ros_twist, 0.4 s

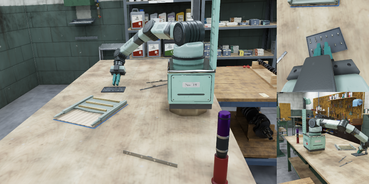R 447 -326 798, 6 70 -71, 100 -9 0, 13. Camera 81 1213 1284, 13 -93 -33, -99 -12 -5

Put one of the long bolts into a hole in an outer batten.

twist: {linear: {x: 0.000, y: 0.000, z: -0.019}, angular: {x: 0.06, y: 0.01, z: 0.00}}
gripper: {position: 0.013}
